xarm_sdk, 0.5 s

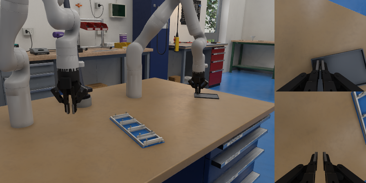R 340 -230 130, 0 0 -100, 64 77 0, 14. L 297 669 30, -11 25 -96, 91 40 0, 4. Camera 1093 -584 408, -71 65 -26, 67 74 1
right.set_servo_cartesian([339.9, -229.6, 130.5, -179.9, -0.2, 140.1])
right.set_gripper_position(141)
left.set_servo_cartesian([297.4, 668.7, 30.3, 179.9, -15.9, 113.8])
left.set_gripper_position(42)

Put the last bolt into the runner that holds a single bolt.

right.set_servo_cartesian([339.9, -229.5, 130.6, -179.9, -0.2, 140.1])
left.set_servo_cartesian([300.7, 667.8, 31.3, 179.8, -15.9, 113.9])
left.set_gripper_position(0)
